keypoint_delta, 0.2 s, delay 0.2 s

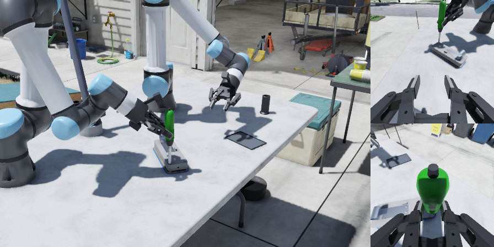R -52 597 1311, 78 62 9, 13 -1 -99, 31. L 153 608 1594, -39 47 -79, -89 0 45, 50. Camera 758, 1 40 92, 100 -2 0

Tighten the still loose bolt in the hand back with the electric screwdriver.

R500503500501500491499500509 L500500500496500502504500498
